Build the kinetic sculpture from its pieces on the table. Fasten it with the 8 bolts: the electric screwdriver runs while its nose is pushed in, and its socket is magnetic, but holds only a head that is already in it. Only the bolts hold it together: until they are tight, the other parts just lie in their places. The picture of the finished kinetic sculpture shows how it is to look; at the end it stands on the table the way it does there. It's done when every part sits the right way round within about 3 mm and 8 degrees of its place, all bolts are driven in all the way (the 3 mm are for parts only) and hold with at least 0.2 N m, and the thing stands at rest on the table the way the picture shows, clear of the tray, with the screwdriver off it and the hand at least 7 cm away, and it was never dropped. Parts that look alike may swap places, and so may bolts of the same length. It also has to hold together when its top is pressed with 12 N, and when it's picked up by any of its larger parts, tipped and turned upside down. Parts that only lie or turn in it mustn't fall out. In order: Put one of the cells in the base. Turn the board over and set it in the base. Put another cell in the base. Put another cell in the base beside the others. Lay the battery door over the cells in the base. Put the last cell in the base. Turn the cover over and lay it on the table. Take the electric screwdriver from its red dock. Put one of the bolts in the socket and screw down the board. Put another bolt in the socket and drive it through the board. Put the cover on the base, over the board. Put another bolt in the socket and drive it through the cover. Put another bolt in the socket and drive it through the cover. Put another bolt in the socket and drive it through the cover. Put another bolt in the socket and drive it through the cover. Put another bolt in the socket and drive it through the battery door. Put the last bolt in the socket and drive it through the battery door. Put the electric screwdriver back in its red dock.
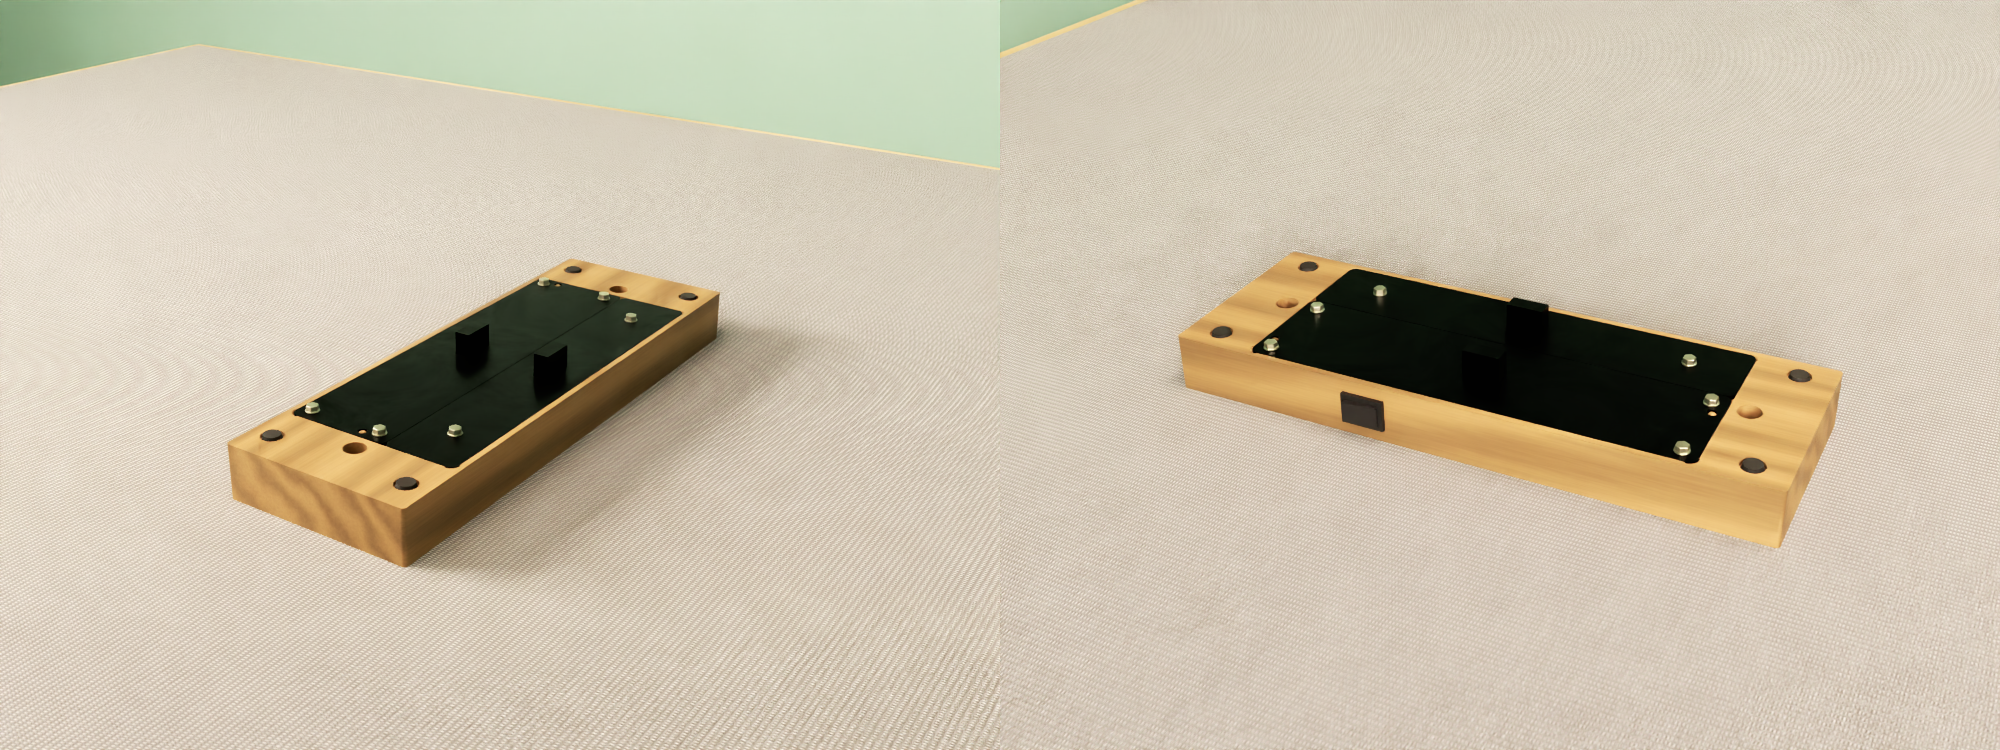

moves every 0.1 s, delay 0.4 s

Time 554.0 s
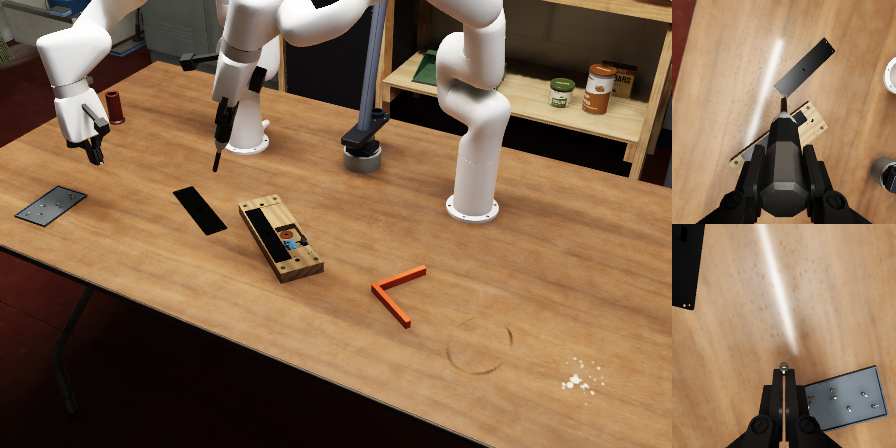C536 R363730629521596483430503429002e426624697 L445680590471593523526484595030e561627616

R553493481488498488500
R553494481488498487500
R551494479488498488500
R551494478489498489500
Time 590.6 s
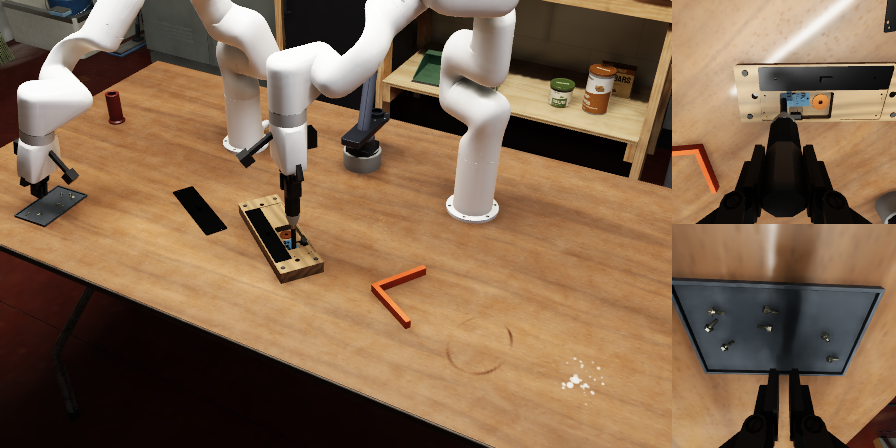C536 R321753632478597509455499411008e408638674 L476719581500600500461500592030e570624622

R508499502501535498500
R507500503502536499500e502507488
R508501502503536500500
R508500502504536500500
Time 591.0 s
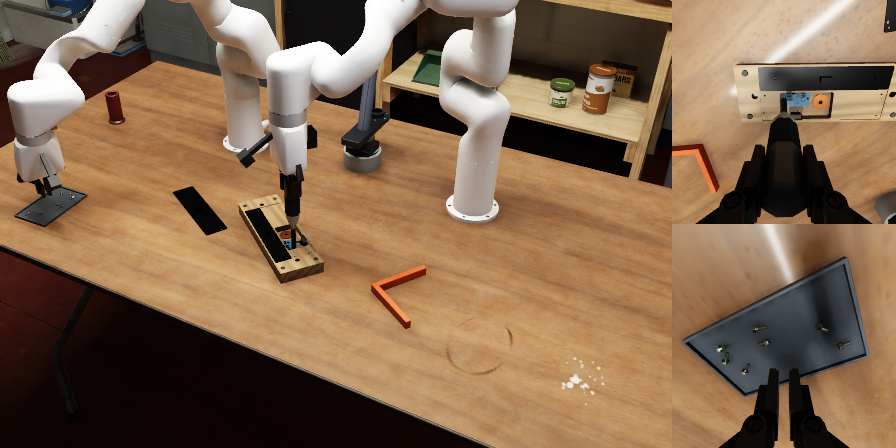C536 R324753633489598515417499445008e409639671 L476719581500600500461500592030e570624622

R507500503505534501500
R508503503505529501500
R508508502503516500500
R505510501
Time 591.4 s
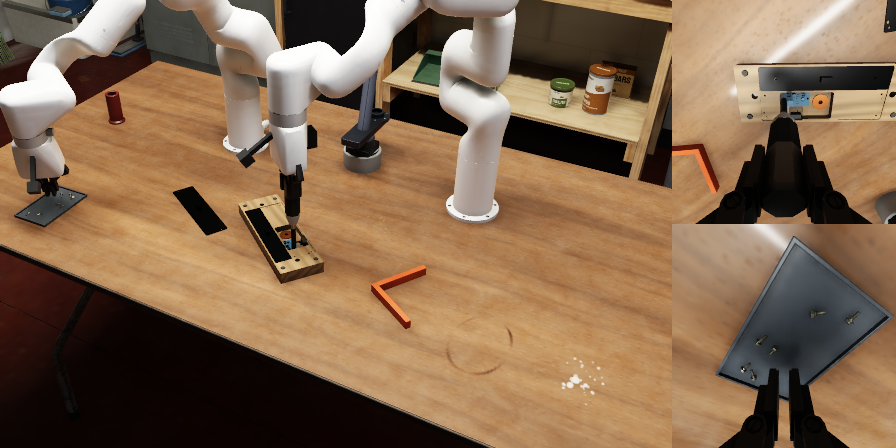C536 R328753633500598521400501495008e409642666 L476719581500600500461500592030e570624622

R503509501500501500500
R501503500500500500500
hold
hold
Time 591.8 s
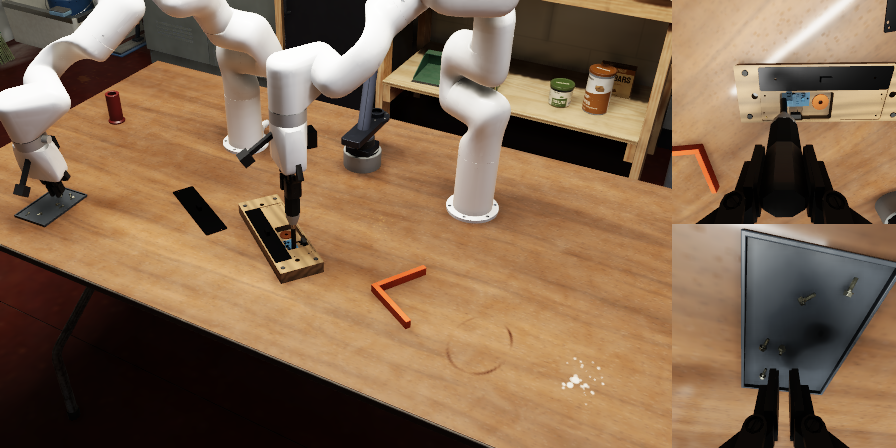C536 R331755634507597525404500528008e409644663 L476719581500600500461500592030e570624622

hold
hold
hold
hold
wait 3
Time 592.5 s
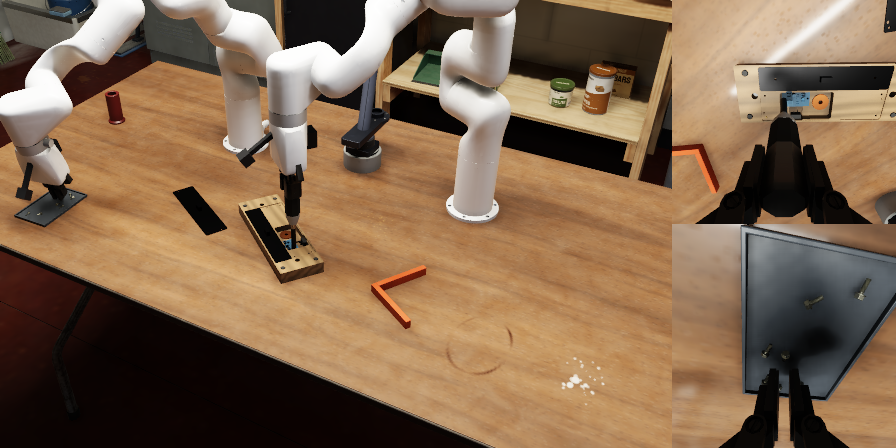C536 R331756634507597525404500528008e409645663 L476719581500600500461500592030e570624622

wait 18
R500502501
R501505501 L500500500
R501507501
R500506500 L501501500
R499504501 L502501500
R500504500 L503502500
L502504500
R500502500 L503506500
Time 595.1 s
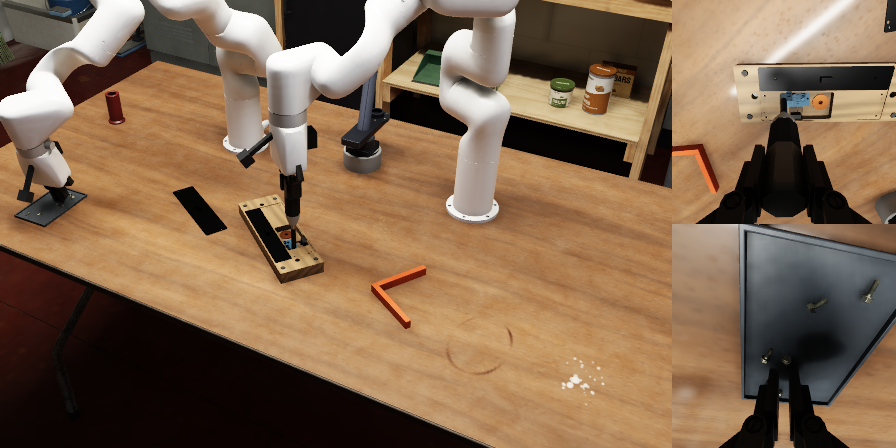C536 R332758635507597525404500528008e409645662 L476719581500600500461500592030e569624622

L503507501
R500502500 L503507501
hold
R500502500500500500495
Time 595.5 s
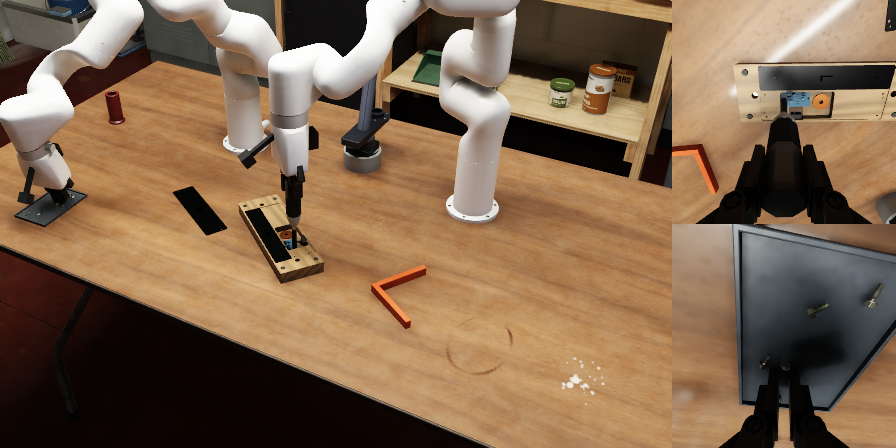C536 R331760635507597525404500528008e408646662 L476720581499600500461499592030e570624622

hold
hold
hold
R500499500
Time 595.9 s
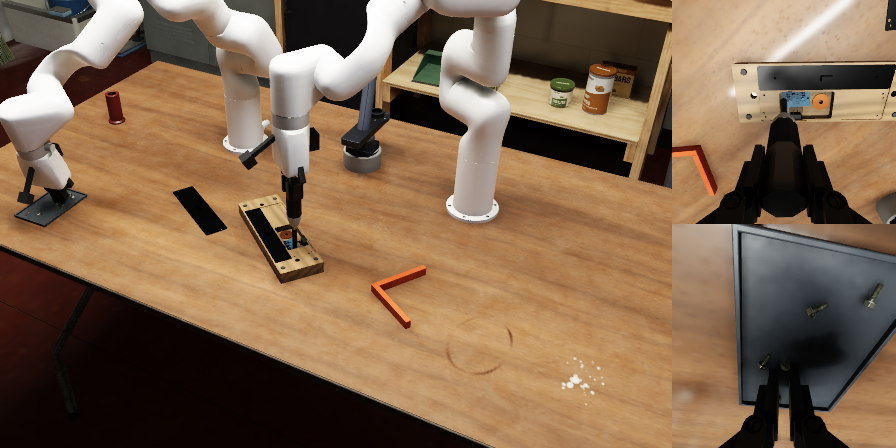C536 R331760635507597525404500528008e408646662 L477720581499600501461499592030e570624622

hold
R500502500
hold
hold
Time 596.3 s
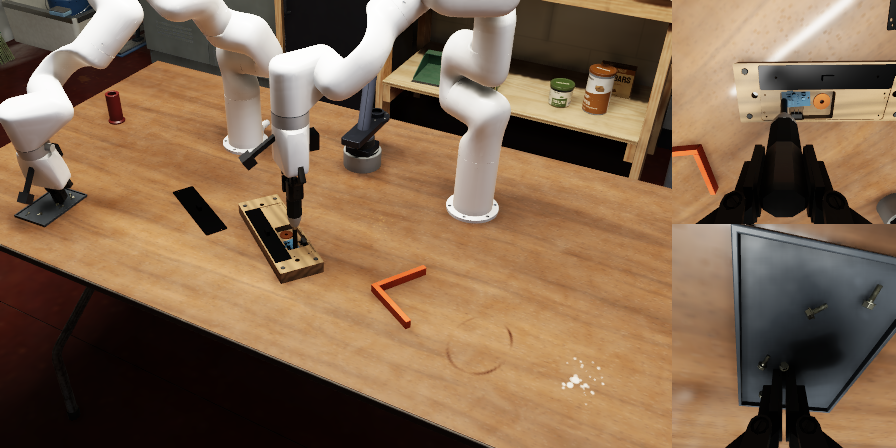C536 R331760635507597525404500528002e408646662 L477720581499600500461499592030e570624622

hold
L502506501
L502506501
R501501500 L502507501
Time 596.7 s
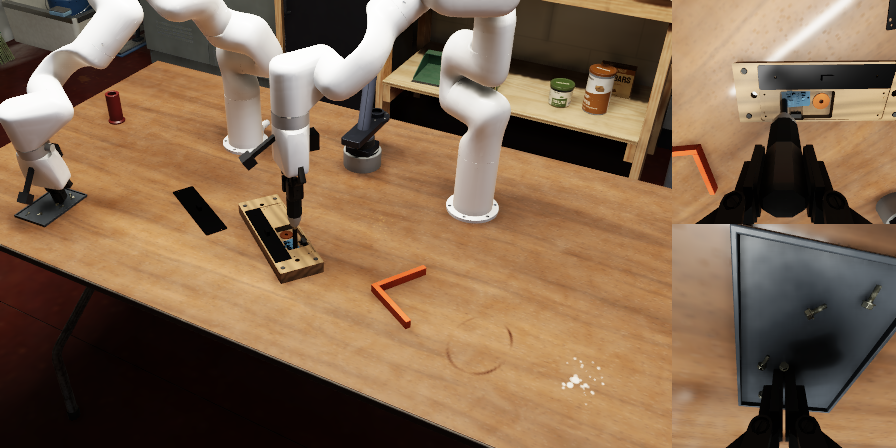C536 R331760635507597525404500528002e408646662 L477720581499600501460499592030e570624622

R500499500 L502506501
R500497500
R500494500 L502506501
R499491500
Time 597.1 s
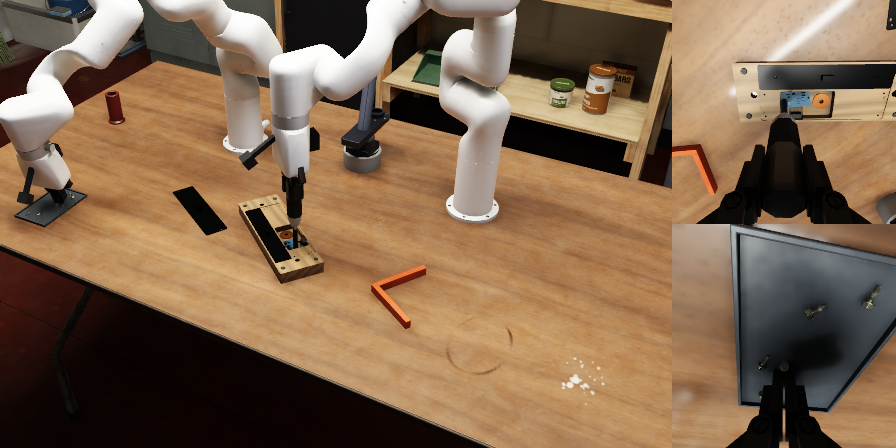C536 R331760635507597525404500528002e408646662 L477720581499600500461499592030e570624622

R499491500
R500493500 L501506500
R500496500 L502507500
hold
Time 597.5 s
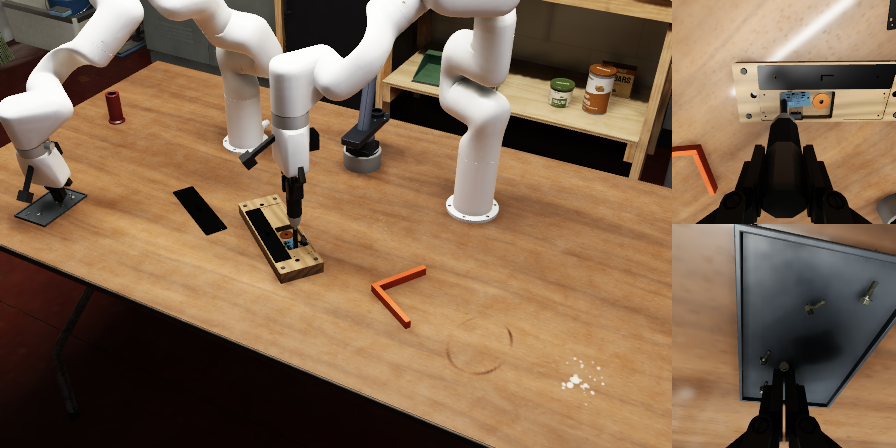C536 R331758635507597525404500528002e408645662 L477720582499600500460500592030e570624622

hold
L502507500
L502506501
hold
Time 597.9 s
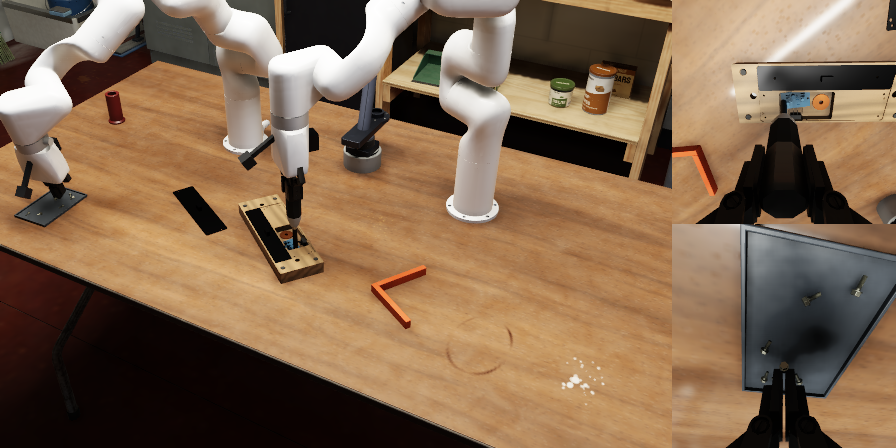C536 R331756635507597525404500528002e409644663 L477721582499600500461500592030e570624622

hold
hold
hold
L502507501
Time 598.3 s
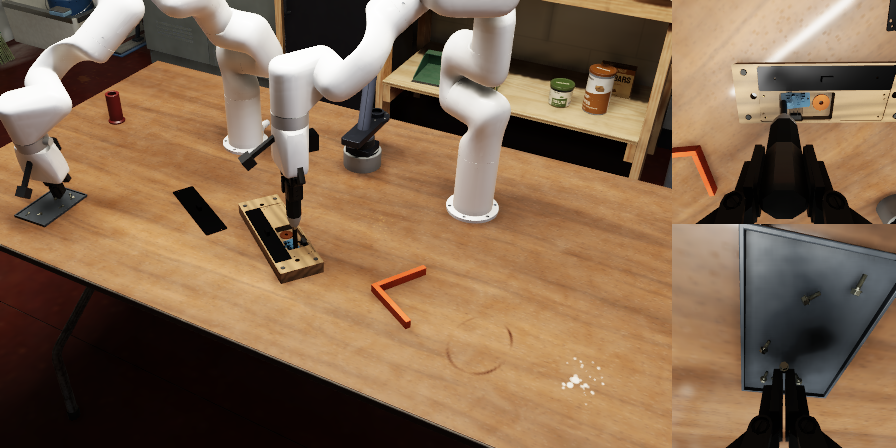C536 R331756635507597525404500528002e409644663 L477721582499600500460500592030e570624622

hold
hold
hold
L502507500
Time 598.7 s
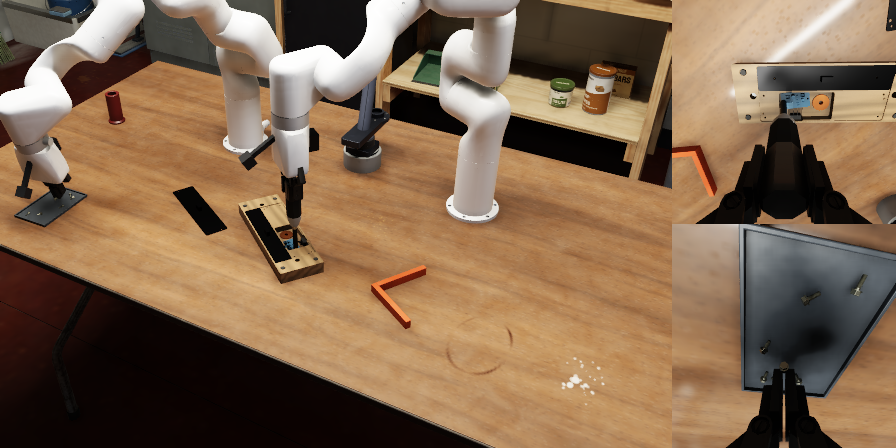C536 R331756635507597525404500528002e409644663 L477721582499600500460499592030e570624622

hold
L502507501
hold
hold
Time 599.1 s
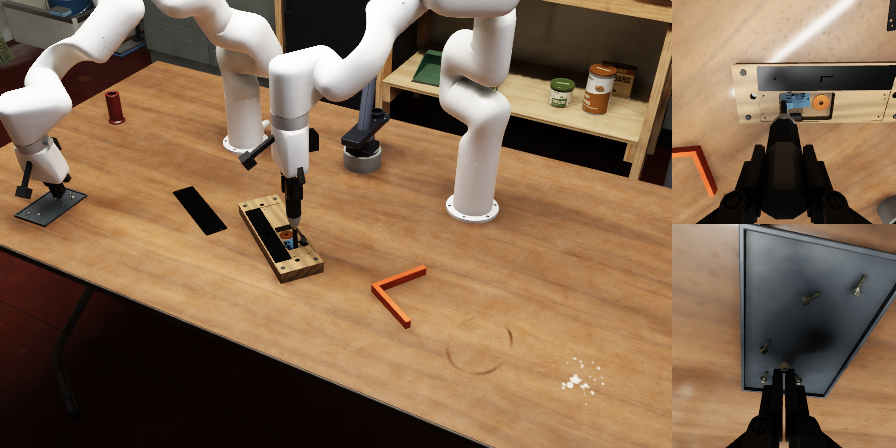C536 R331756635507597525404500528002e409644663 L476721582499600500461500592030e570624622

hold
hold
hold
hold
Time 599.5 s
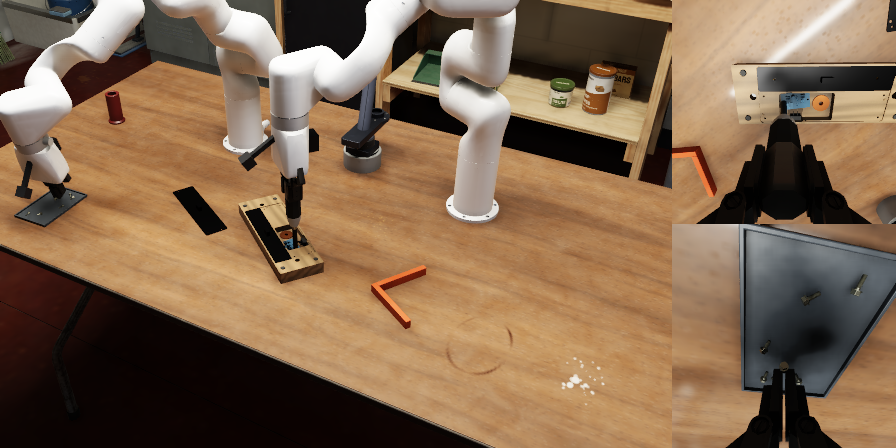C536 R331756635507597525404500528002e409644663 L476721582499600500460500592030e570624622

hold
hold
hold
hold
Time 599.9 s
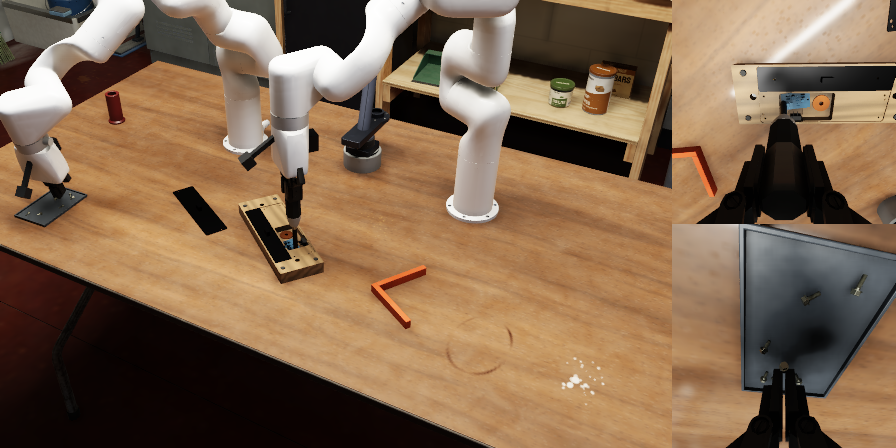C536 R331756635507597525404500528002e409644663 L476721581499600500460500592030e570624622

hold
hold
L503506501
hold
